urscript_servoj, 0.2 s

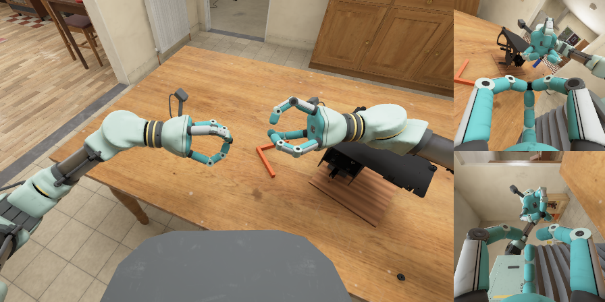R joints 58 61 -68 114 -31 47 -71, 420 -95 296, -1 100 -3, -50 -3 -86, 25, tips 0 -21 132, 18 11 132, -18 10 132. L joints 43 39 -48 115 -80 50 -85, 428 -13 258, 0 -99 -13, -39 -12 91, 10, tips 0 13 132, 11 -6 131, -11 -7 132. Torso joints 347. Base. Camera 102 -2 617, 63 -1 -77, -1 -100 0
servoj([1.0190, 1.0727, -1.1942, 1.9861, -0.5373, 0.8250, -1.2330]) # right
rq_move(210) # right
set_thumb([0.000, -0.021, 0.132]) # right
set_index([0.018, 0.011, 0.132]) # right
set_middle([-0.018, 0.010, 0.132]) # right
servoj([0.7535, 0.6843, -0.8358, 2.0099, -1.3962, 0.8677, -1.4895]) # left
rq_move(237) # left
set_thumb([0.000, 0.013, 0.132]) # left
set_index([0.011, -0.006, 0.131]) # left
set_middle([-0.011, -0.007, 0.132]) # left
set_torso([0.347])
set_base([0.000, 0.000, 0.0000])

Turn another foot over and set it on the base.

servoj([0.9984, 1.0359, -1.1865, 2.0032, -0.5171, 0.7663, -1.2316]) # right
set_thumb([0.000, -0.020, 0.133]) # right
set_middle([-0.017, 0.010, 0.132]) # right
servoj([0.7397, 0.5935, -0.8109, 2.0330, -1.4078, 0.7854, -1.5219]) # left
rq_move(255) # left
set_thumb([0.000, 0.009, 0.130]) # left
set_index([0.005, -0.003, 0.127]) # left
set_middle([-0.004, -0.004, 0.127]) # left
set_base([0.000, 0.000, 0.0003])
